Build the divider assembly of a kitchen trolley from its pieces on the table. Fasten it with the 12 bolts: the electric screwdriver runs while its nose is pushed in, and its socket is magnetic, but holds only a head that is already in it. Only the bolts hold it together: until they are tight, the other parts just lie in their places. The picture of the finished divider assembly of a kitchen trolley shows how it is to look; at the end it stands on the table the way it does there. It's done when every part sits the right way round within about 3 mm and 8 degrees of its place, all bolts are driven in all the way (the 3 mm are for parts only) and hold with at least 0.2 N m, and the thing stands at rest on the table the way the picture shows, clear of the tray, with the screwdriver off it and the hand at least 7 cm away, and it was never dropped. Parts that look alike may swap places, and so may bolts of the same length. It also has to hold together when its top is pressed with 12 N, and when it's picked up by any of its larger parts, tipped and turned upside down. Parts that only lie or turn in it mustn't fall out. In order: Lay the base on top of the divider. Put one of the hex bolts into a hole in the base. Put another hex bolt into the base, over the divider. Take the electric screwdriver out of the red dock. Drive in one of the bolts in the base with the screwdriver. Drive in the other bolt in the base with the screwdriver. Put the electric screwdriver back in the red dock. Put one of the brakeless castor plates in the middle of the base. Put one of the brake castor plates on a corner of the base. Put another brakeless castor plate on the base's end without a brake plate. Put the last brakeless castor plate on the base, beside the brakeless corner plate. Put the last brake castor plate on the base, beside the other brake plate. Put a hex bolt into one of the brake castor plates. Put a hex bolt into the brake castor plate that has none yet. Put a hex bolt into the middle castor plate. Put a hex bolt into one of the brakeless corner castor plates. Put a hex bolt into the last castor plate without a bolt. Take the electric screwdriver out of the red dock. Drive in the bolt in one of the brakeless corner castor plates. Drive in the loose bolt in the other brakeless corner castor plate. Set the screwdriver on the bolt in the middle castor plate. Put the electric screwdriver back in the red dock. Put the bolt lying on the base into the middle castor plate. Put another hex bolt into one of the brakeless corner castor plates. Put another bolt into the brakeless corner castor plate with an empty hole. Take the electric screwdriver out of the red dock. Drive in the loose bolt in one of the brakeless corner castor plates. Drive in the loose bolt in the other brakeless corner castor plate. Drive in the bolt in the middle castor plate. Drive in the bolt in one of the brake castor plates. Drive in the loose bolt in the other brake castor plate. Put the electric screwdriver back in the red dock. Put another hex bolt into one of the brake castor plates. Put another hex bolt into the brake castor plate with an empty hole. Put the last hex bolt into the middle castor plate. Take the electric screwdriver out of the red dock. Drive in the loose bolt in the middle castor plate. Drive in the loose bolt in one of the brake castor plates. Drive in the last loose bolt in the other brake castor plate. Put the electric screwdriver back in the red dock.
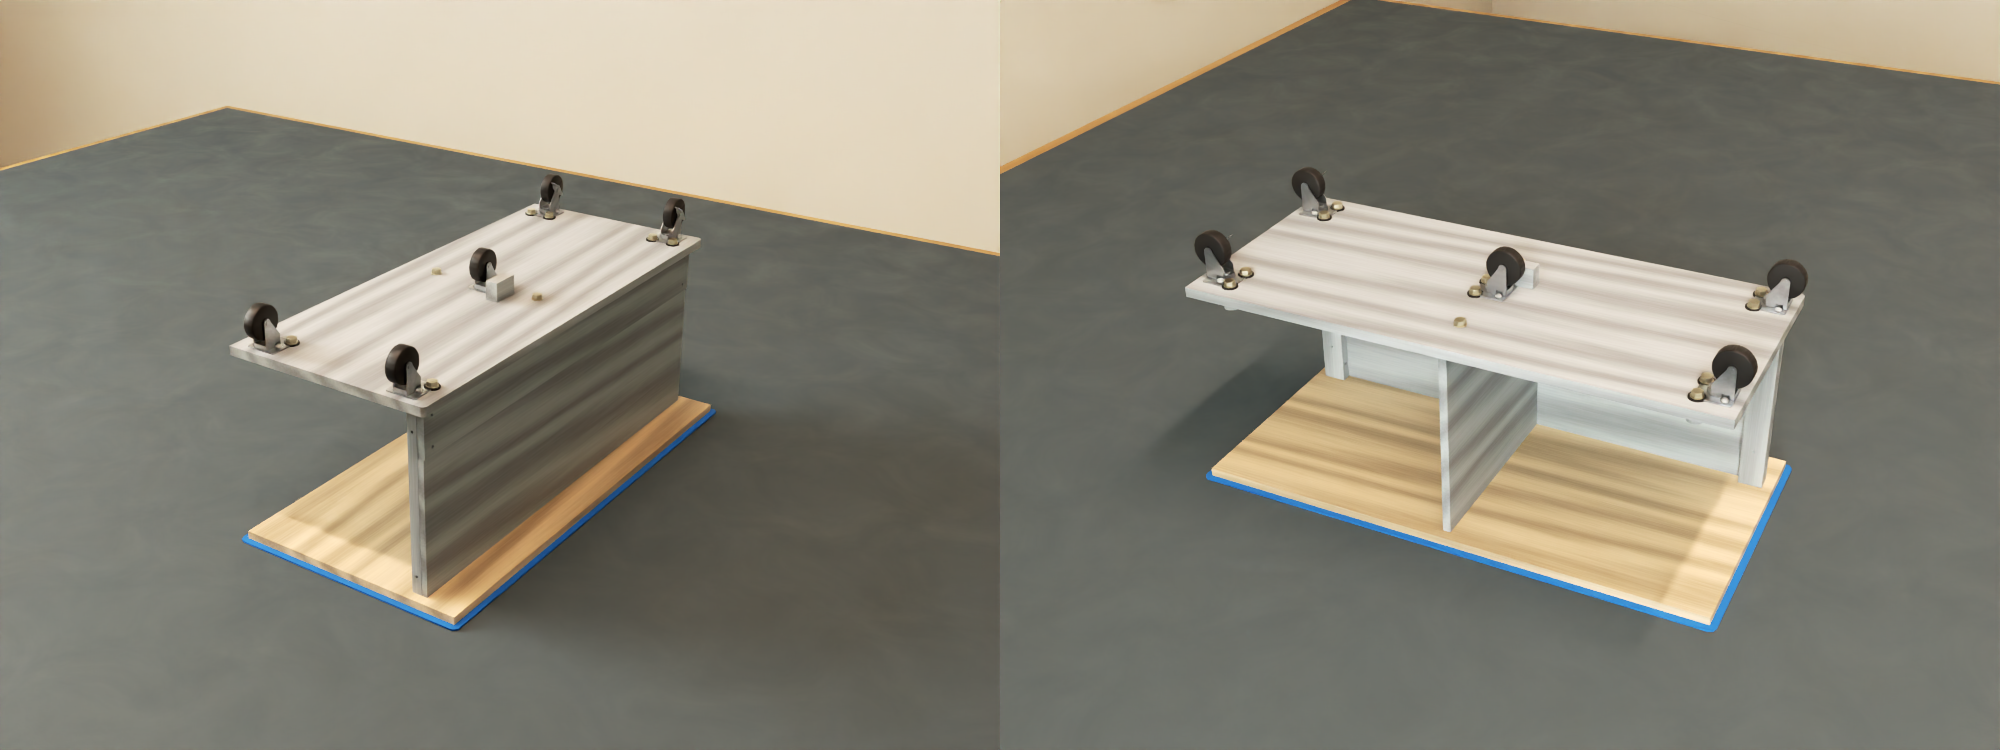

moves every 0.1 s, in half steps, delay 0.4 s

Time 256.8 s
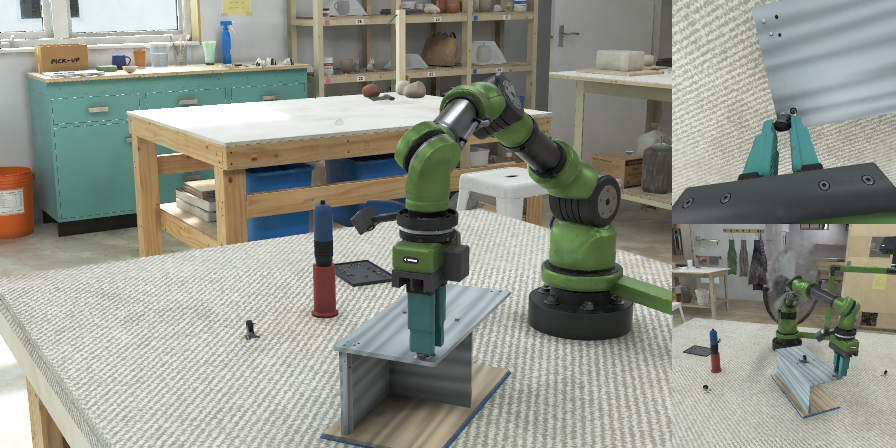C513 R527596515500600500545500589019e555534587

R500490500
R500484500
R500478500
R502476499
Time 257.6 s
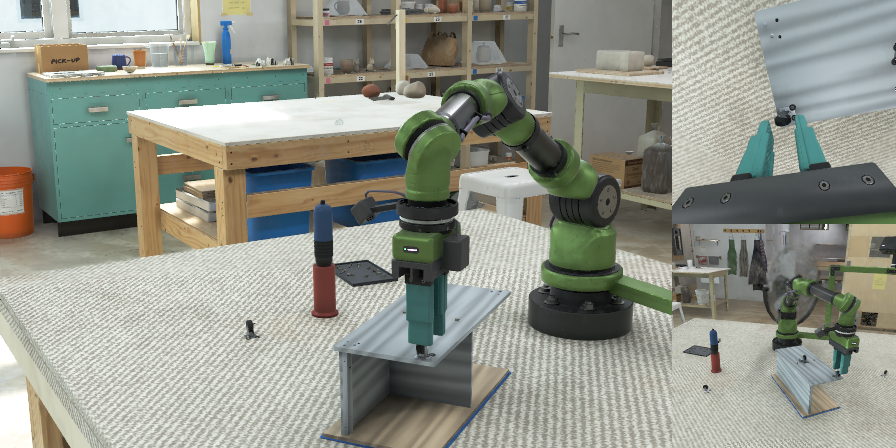C513 R527593515500600500545500589028e556533587

hold
hold
hold
hold
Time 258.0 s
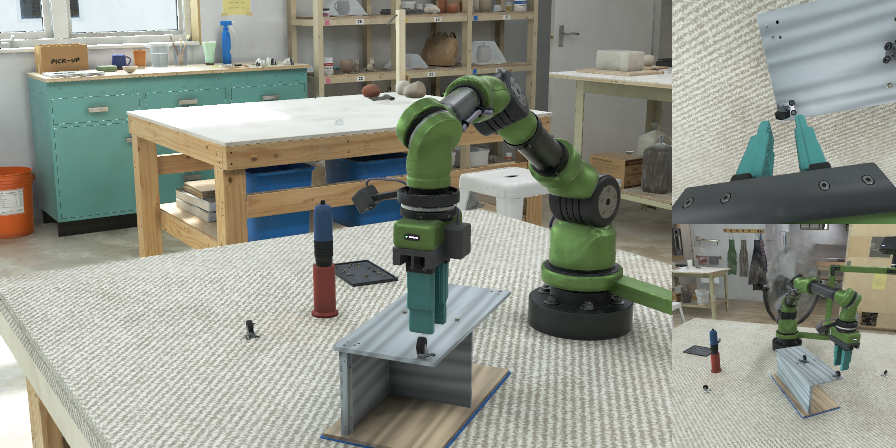C513 R527590515500600500545500589028e557533587

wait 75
R500494512504504500500
R501486530511510499500
R505476553518516499500
R508470574526524497500
R510468591530532492500
R513468603532538491500e502468536
R515470611533544490500
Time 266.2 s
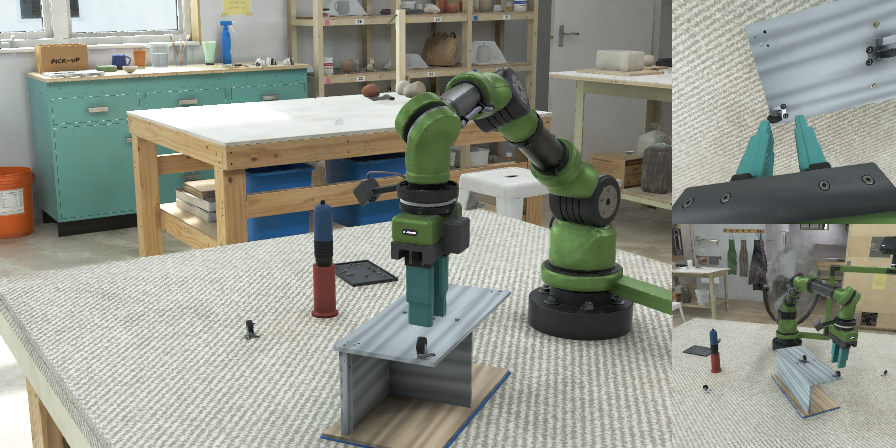C513 R527588520501600506549494587028e557532587

R518478612532548488500
R518486612530552488500
R518492612528554484500
R517500610525558483500
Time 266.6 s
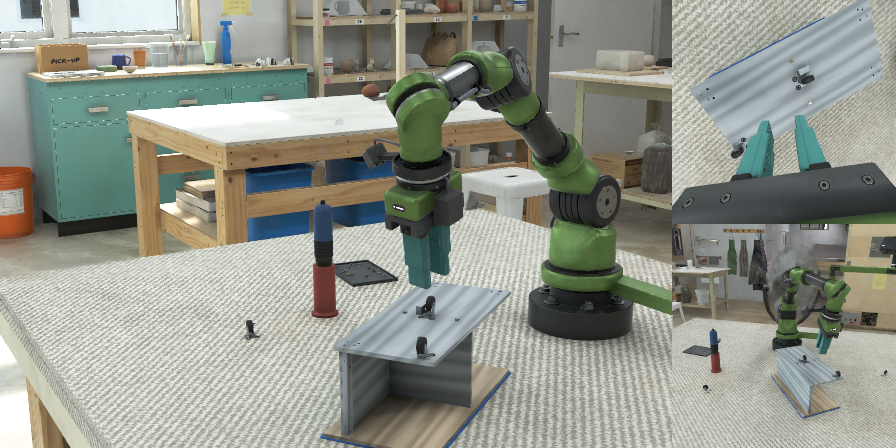C513 R530581540510596526569474568028e559525593

R518508607523562484500
R520514604522564483500
R519518602521566484500
R516522597519568485500
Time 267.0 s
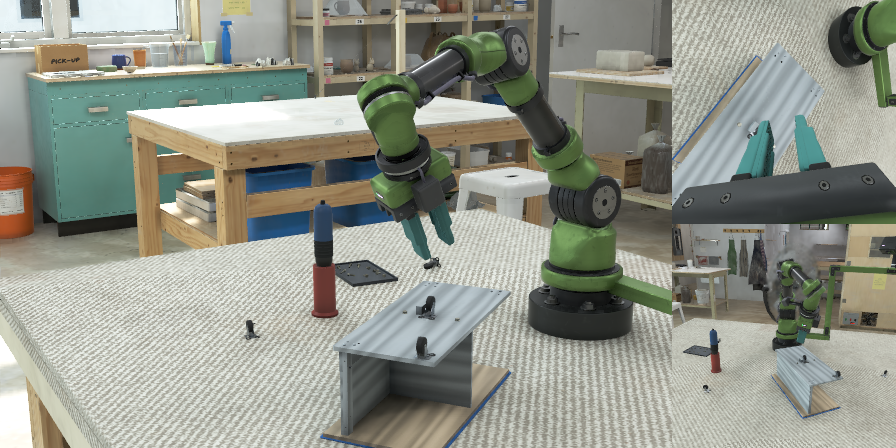C513 R534578565533587537585455529028e560517604

R515524591516570484500
R514528584514570485500
R512530581515568487500
R510528577515568487500
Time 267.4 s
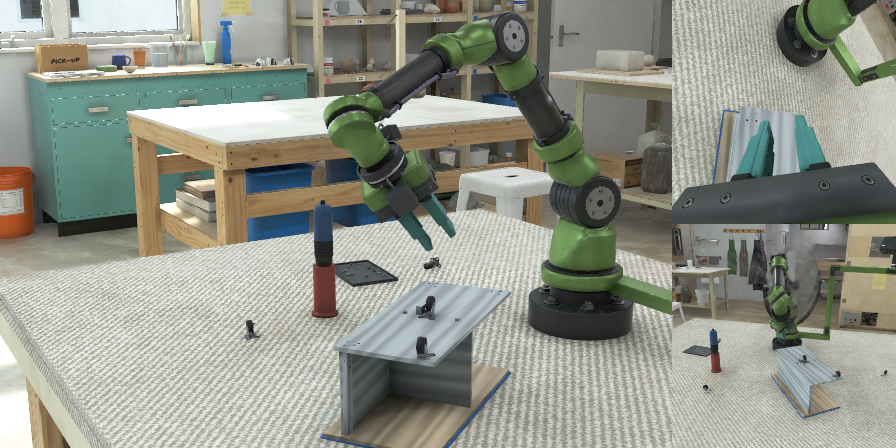C513 R538581587559576526581444479028e561512616

R509526576515568487500
R507526572515568487500
R506524570515568487500
R503520570517568486500
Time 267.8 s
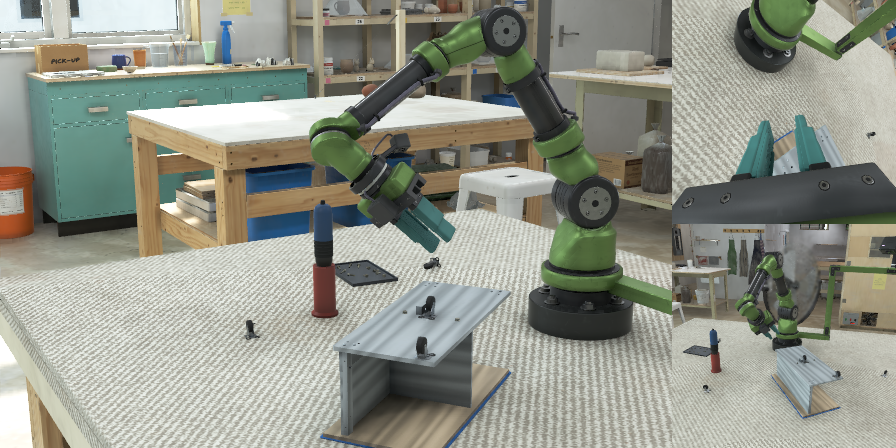C513 R541588606574567498551442437028e562510626

R501516571517566486500
R500514569519566485500
R500514569521566484500
R499512570521566484500
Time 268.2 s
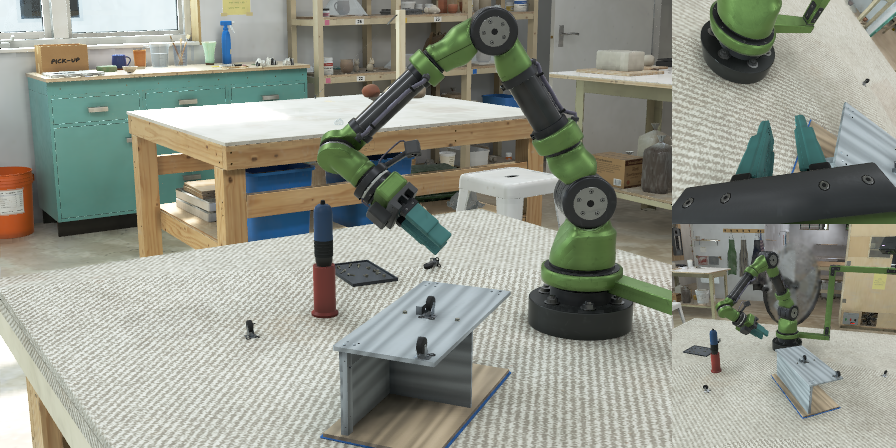C513 R543593622571561465504447415028e562509634

R499510570523564484500
R498510573525564483500
R497512575525564483500
R497516580527562482500
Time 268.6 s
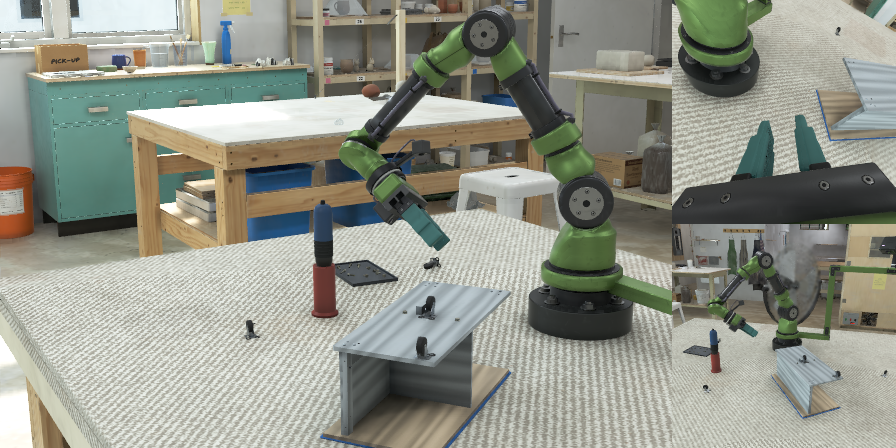C513 R543596637554560441454462420028e562510642

R499518583530562483500
R500520588531562482500
R500524592533560481500
R500530597536558482500
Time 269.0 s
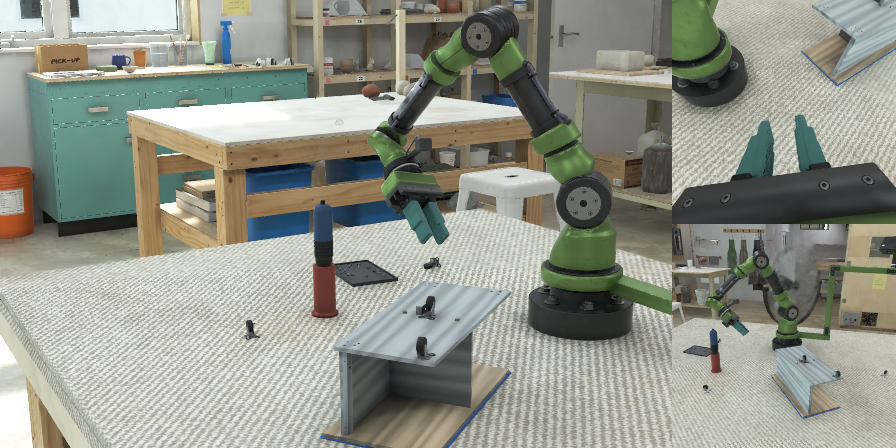C513 R542599654530566431416484448028e563510647

R503536602539556480500
R503542606541552479500
R503544606542548481500
R504546604541544483500
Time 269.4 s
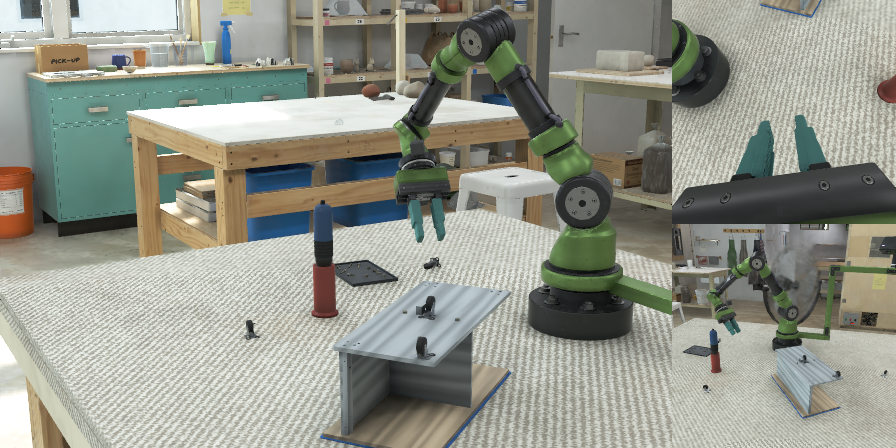C513 R542604674509579440401505491028e562512651

R502546596539538484500
R503542581535530485500
R502538568529524486500
R501530555524518489500
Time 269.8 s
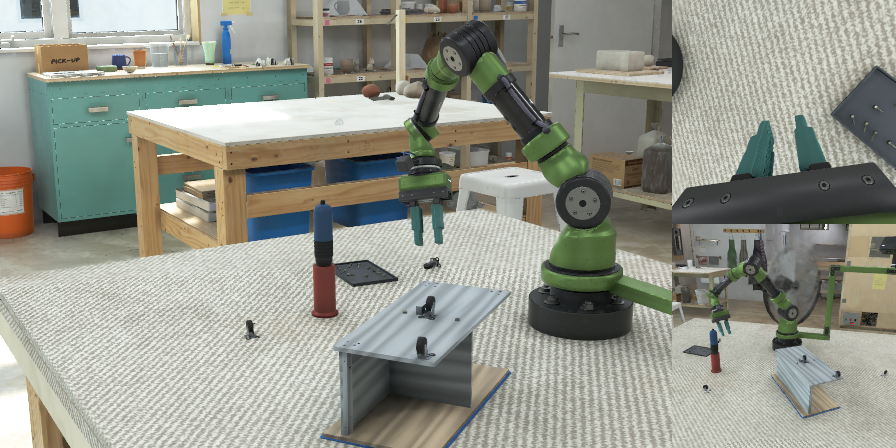C513 R543613697503593463407516534028e555517653

R501522538518512492500
R499514522511506496500
R499506510
R501502502
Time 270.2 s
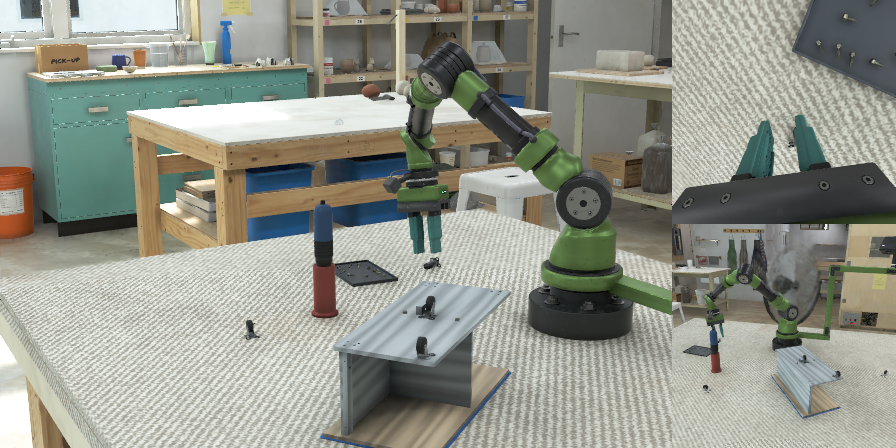C513 R544622715509598485420516558028e546526655

hold
R499500498
hold
hold
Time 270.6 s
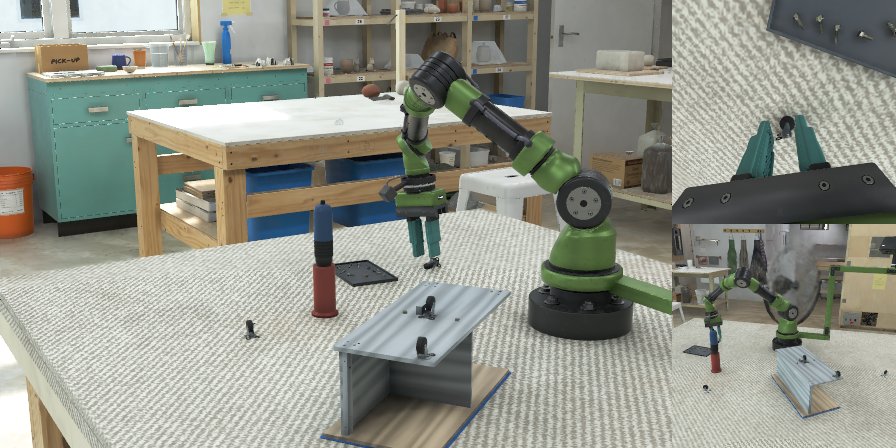C513 R545624719511599491423514562028e543530656

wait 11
R500504500
R499512498500496500500
R498520497500494500500
R498520497
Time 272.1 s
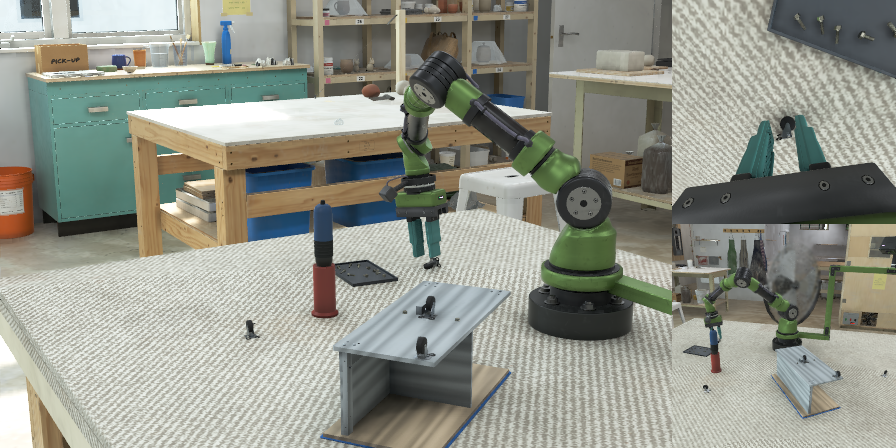C513 R545624719511599491423514562028e543530655

R499518498
R500514500
R500510500
R500506500
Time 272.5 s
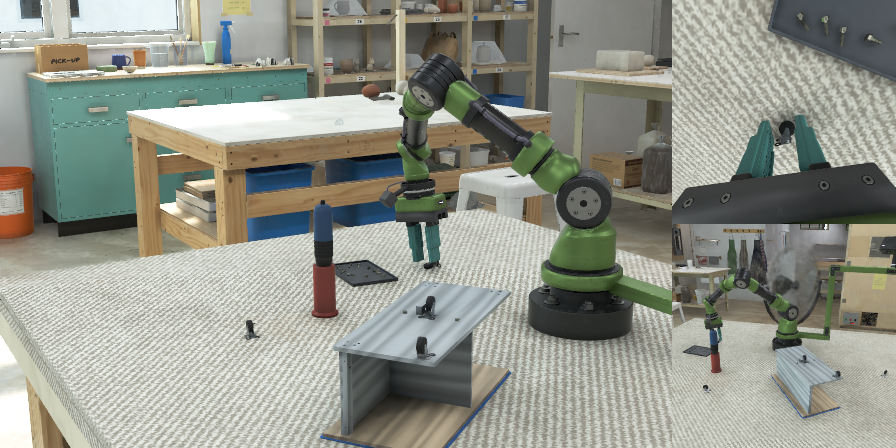C513 R544627718511599492421514560028e542531656

R500504500
hold
R500502500500500500486
hold
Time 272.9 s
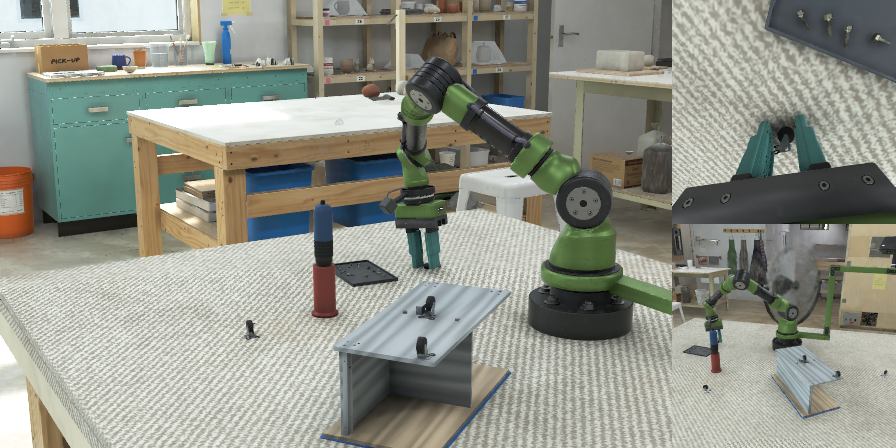C513 R544630718511599492421514560028e541533657

hold
hold
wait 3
R500500500500500500494
hold
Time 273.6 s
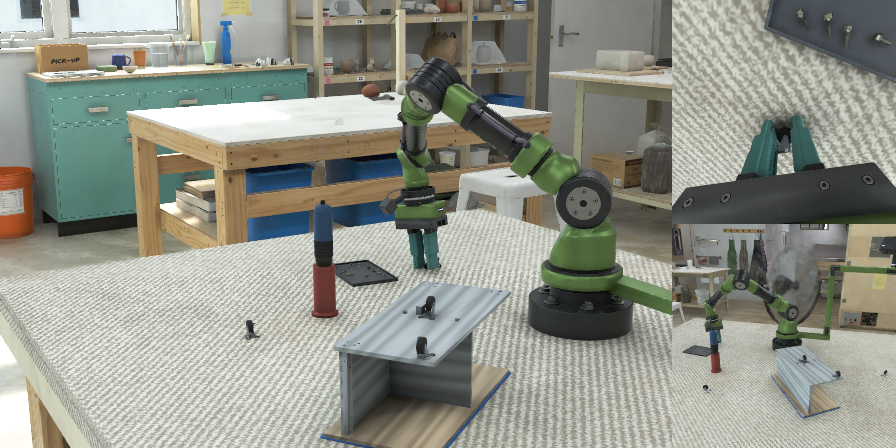C513 R544630718511599492421514560019e541533657

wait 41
R500496500
R500492500
R500486500
R498478497
R494470485497498506500e510480485
R489462469491494512500
R481448451488492519500
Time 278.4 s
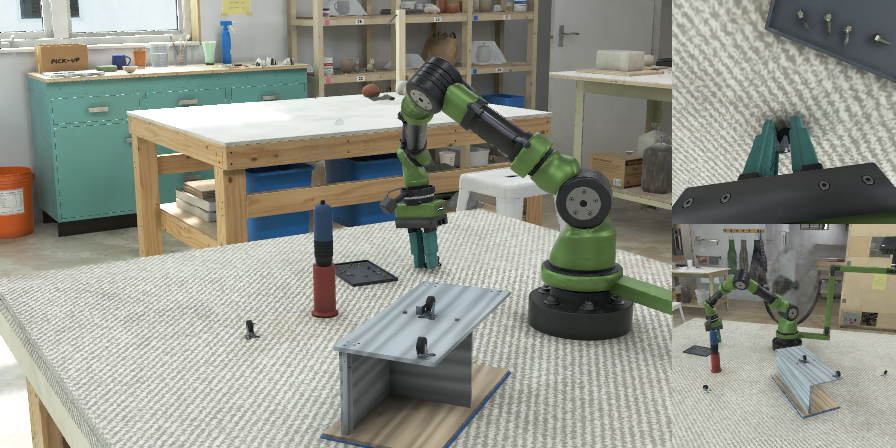C513 R544629718511599492421514560019e542532656

R474436434485490522500
R471436422481490523500
R471438413477488525500
R470444407474486524500
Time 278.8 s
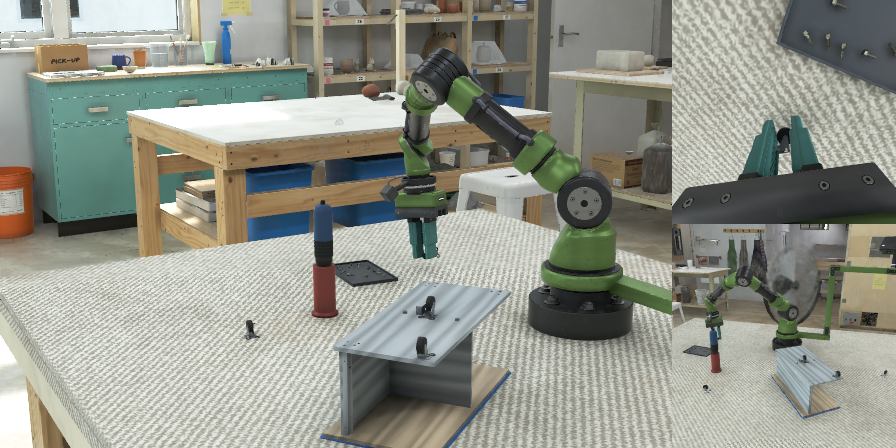C513 R543623715506599489419511558019e545527653

R469450402474486519500
R467458399474486515500
R469464398473484513500
R470468395472484511500
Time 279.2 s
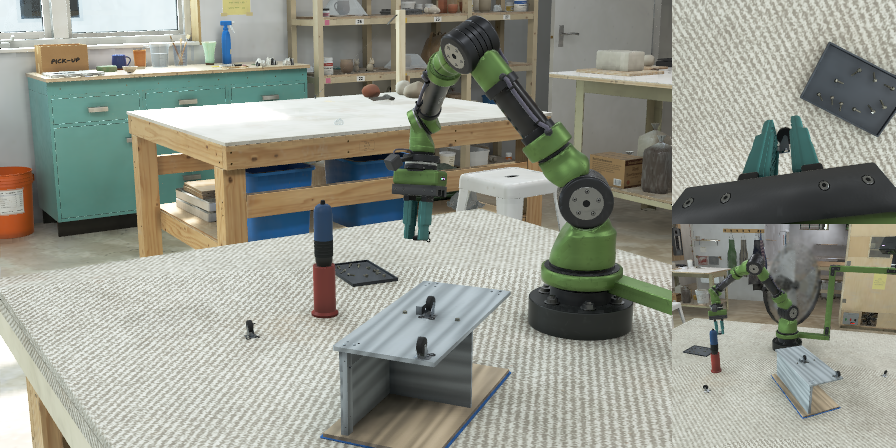C513 R537609698490597476413503550019e557514646

R473470393472484511500
R475472392473482509500
R476474394473482506500
R480476392472482504500
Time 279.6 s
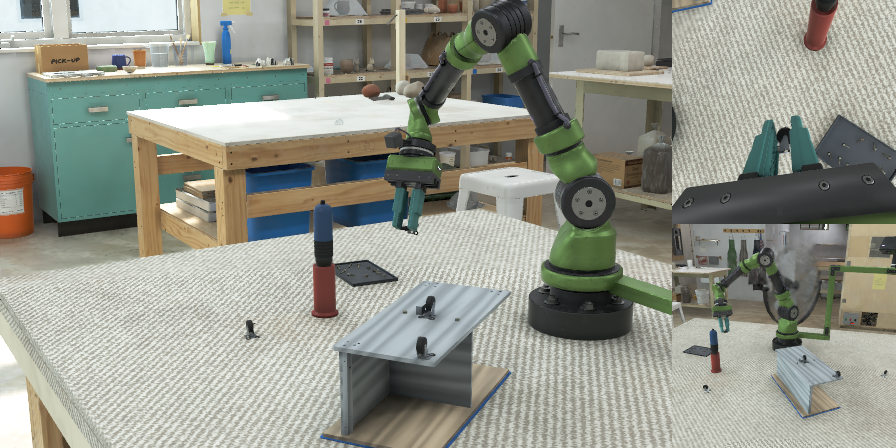C513 R530599677481588457408500540019e568507641

R482476393472482504500
R487476392474482503500
R490474393476482502500
R492472394476480502500
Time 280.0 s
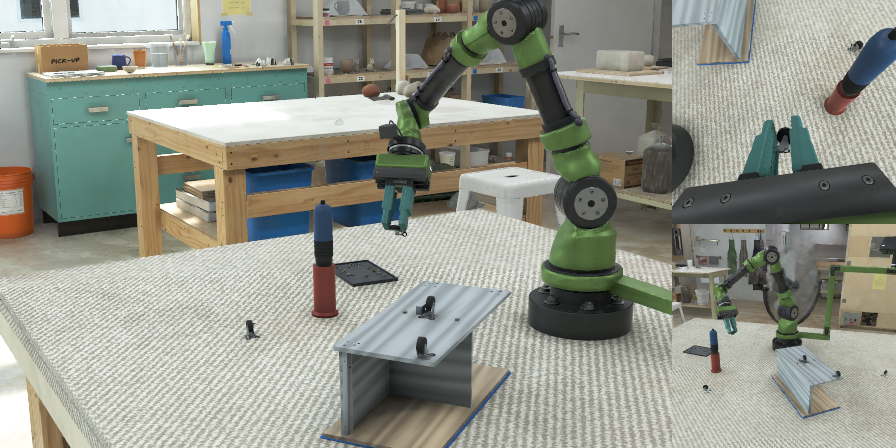C513 R524593653483576438404500527019e573505638

R496472392475480500500
R498474393474480499500
R500476392474480499500
R503480392474478499500
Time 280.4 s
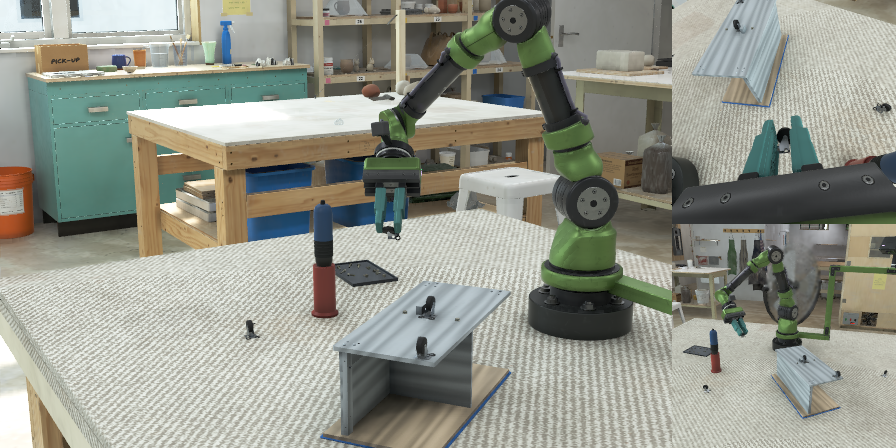C513 R520587629491563423401501513019e574504635

R504484394471478498500
R503492397468480496500
R504502399464480493500
R505516405461482492500
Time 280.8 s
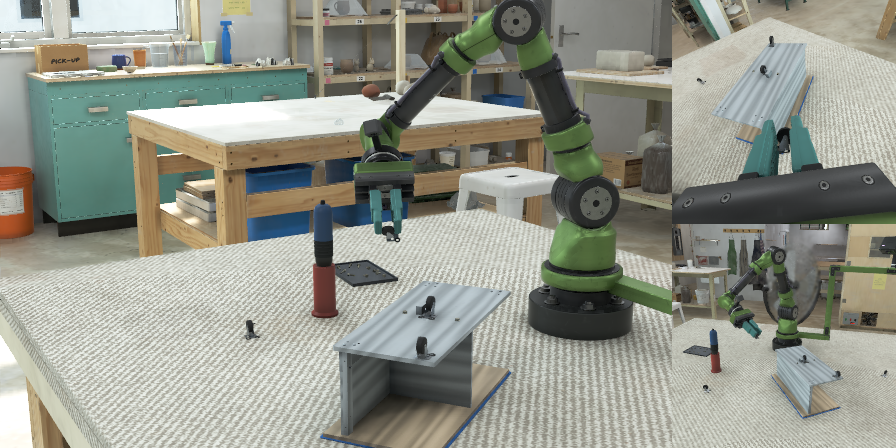C513 R520582605504546412400503497019e572505631

R504526415461486492500
R502534435466490492500
R499538454471492494500
R497534470476496495500
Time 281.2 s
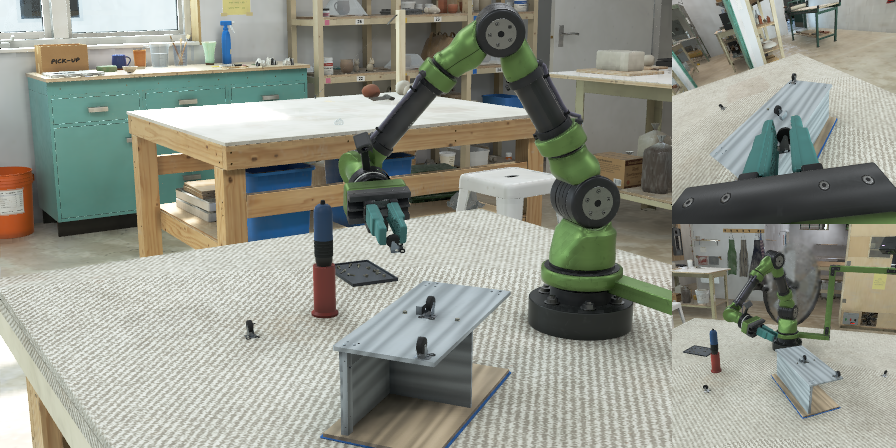C513 R521580581521524405402503479019e562510626

R498528480482498497500e461546492
R500522491490498499500
R501516497
R498512501
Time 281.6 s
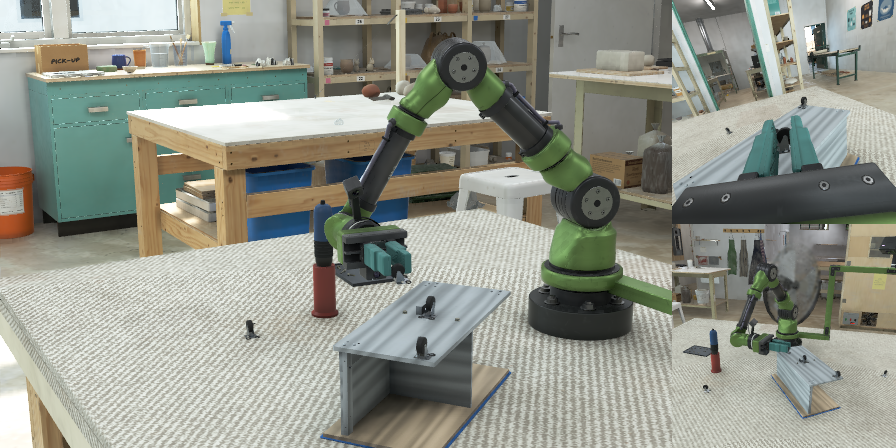C513 R521587566531497405405501469019e546523622

R500508500
R500504500
R500502500502500499515
R501502502502500499509
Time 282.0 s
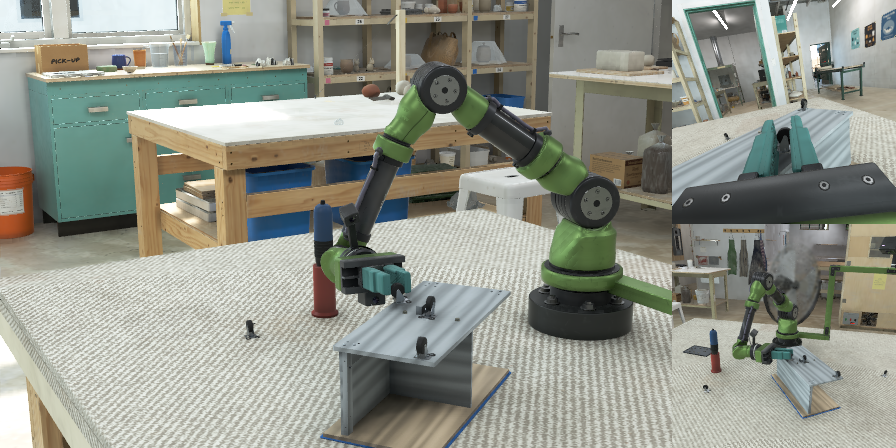C513 R521592563532488406405500468019e540530621

hold
hold
hold
hold
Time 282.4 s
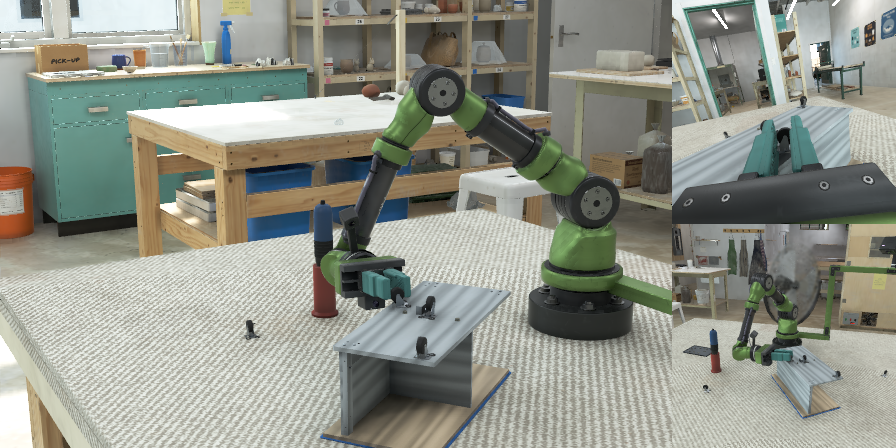C513 R521593563532488406405500468019e539531621

hold
hold
hold
hold
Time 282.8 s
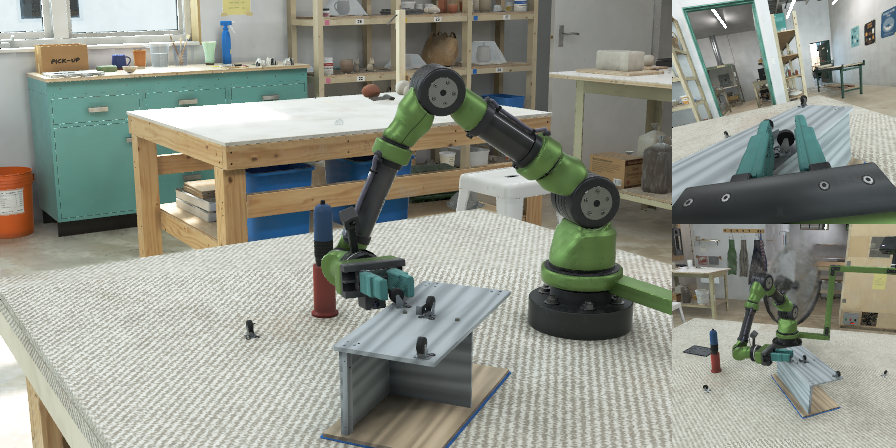C513 R521593564532489406405500468028e539531621

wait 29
R499496498
R499492498
R500484500
R501478502
R502470503505500504500
R505460504512498509500
R516448507525494516500
R527438510538490522500
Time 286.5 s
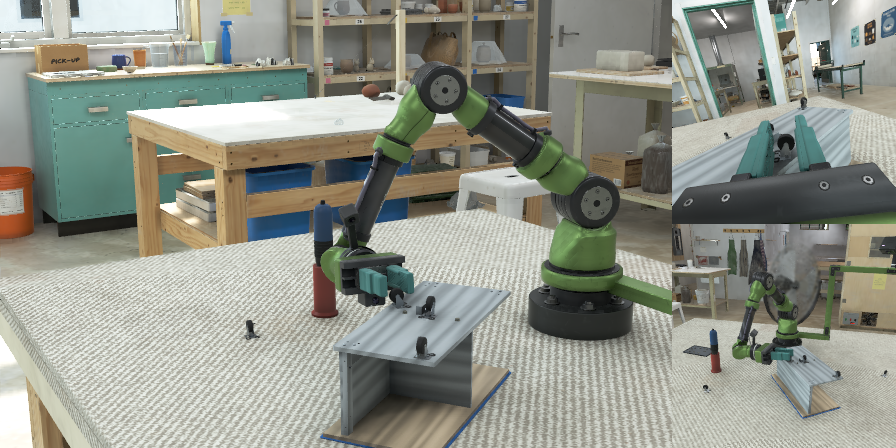C513 R521591563532489406405500468028e540530621

R537444513551486524500
R547458517559484522500
R547478517563488522500
R540496514566490522500
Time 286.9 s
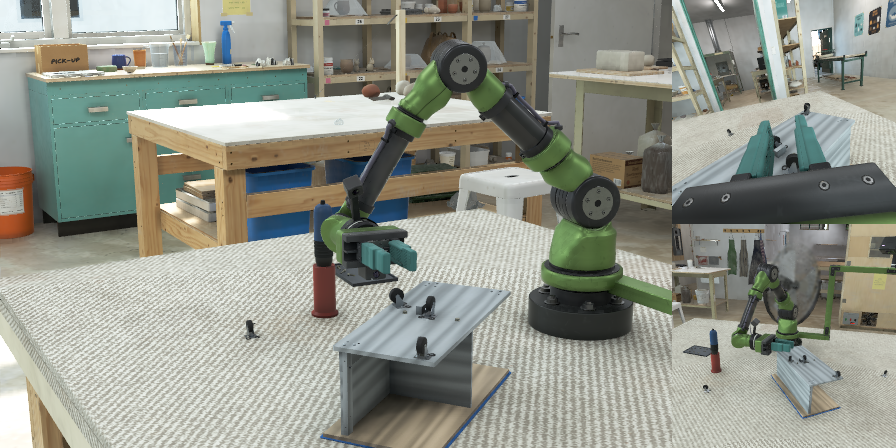C513 R523582565534501406406497466028e550520620

R520506507564496523500
R498510501561502525500
R476516495560506528500
R457520490558510533500
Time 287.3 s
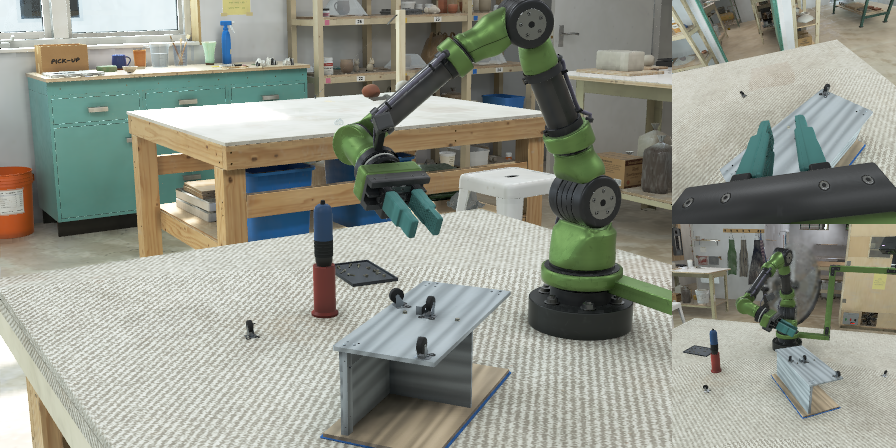C513 R532573568539545420410499455028e575505621

R449528488554512534500
R450538489549512530500
R461544492542512522500
R474546494534510515500
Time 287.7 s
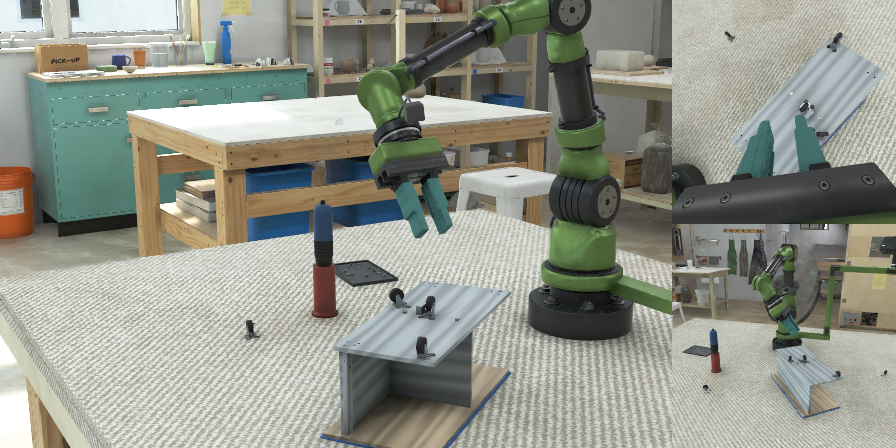C513 R533575568527583452410503456028e586501622

R485540497526506508500
R493530500516504504500
R498518501508504502500
hold
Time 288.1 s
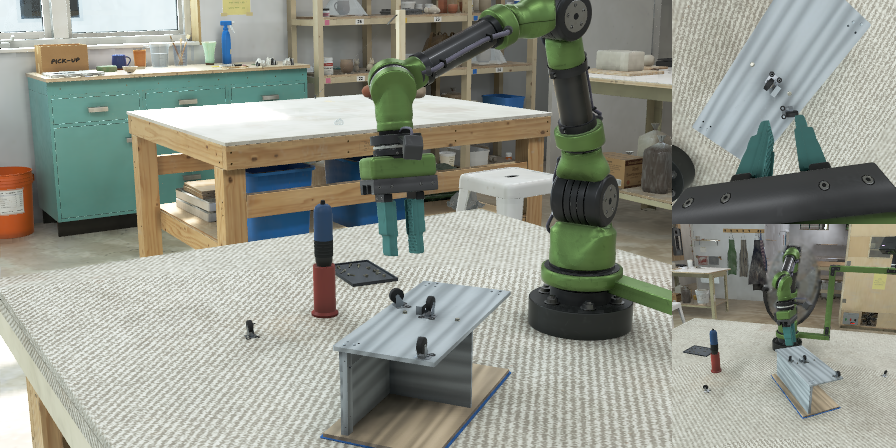C513 R522583566504599486407499464028e583504614

hold
hold
hold
hold
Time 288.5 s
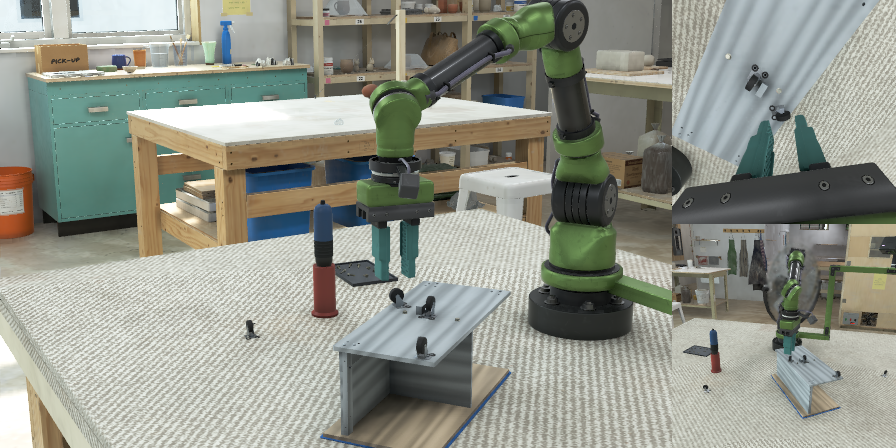C513 R520590566500600500405500468028e581506607

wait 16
R500502500
R499512503500498500500
R500522504
R499524503
R498520501
R500514500
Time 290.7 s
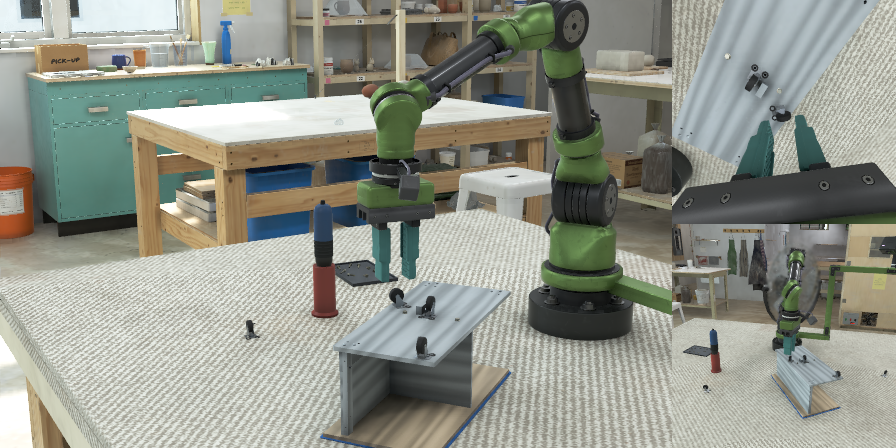C513 R520590566500600500405500468028e581506607

R500510500
R500508500
hold
R500502500
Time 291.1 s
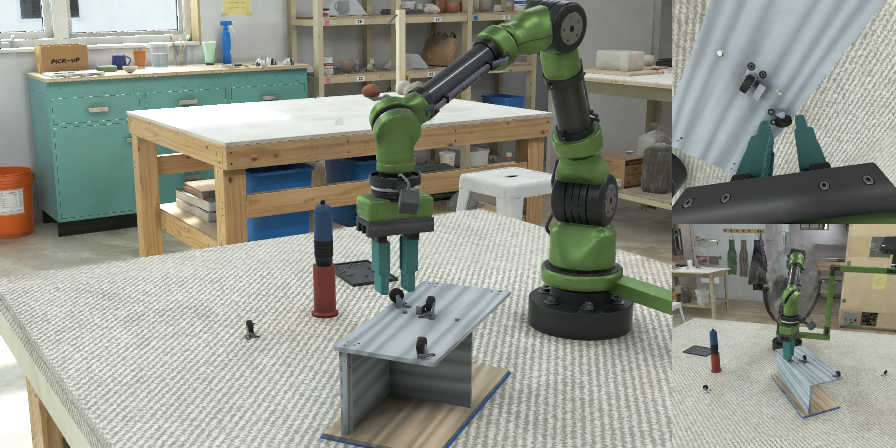C513 R520595566500600500406500467028e580507606

R500500500500498500486
hold
hold
hold
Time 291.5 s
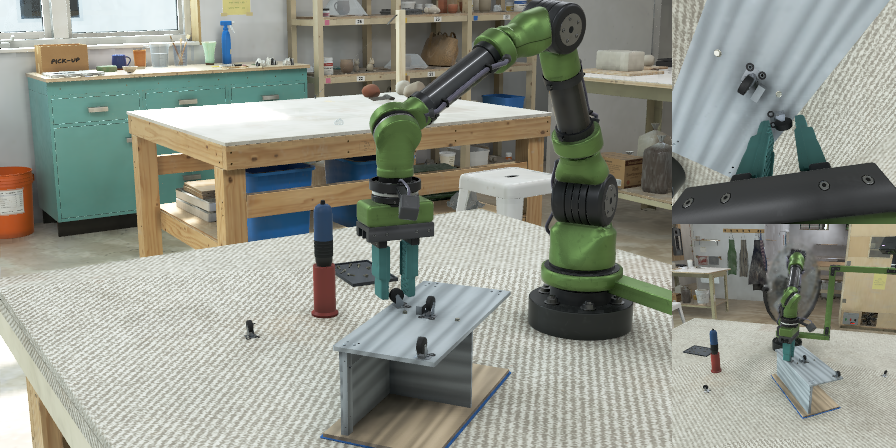C513 R520596566500600500406500467028e580507606

hold
hold
hold
R500500500500500500494
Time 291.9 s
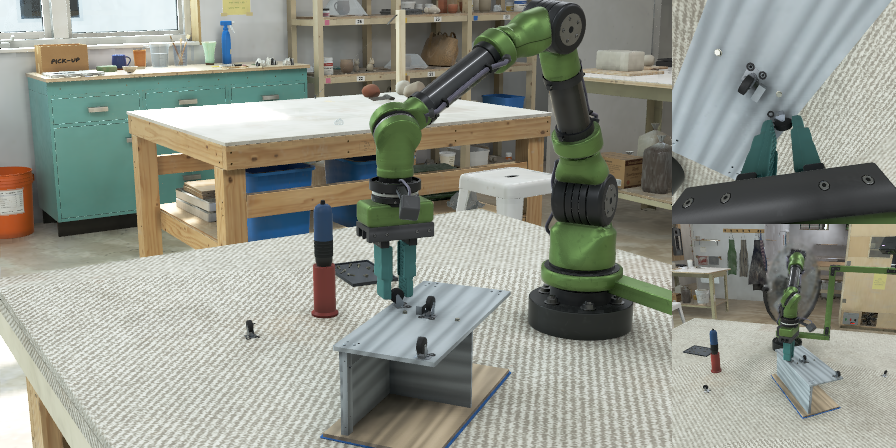C513 R520596566500600500406500466019e579507606

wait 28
R500498500
R500494500
R500488500
R499484498
R499482498500494500500
R500484500499480503500
R500484500497464506500
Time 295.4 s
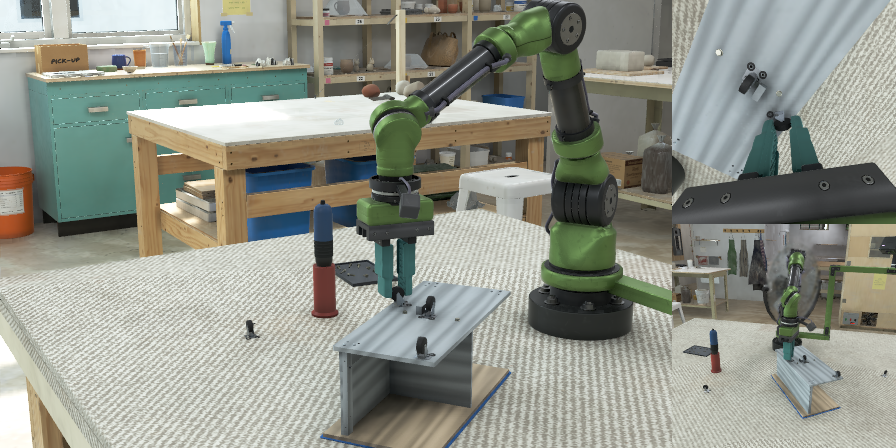C513 R520595566500600500406500466019e580507606

R499480498496448509500
R498476497495436512500
R500476496498432513500
R502476496501430513500
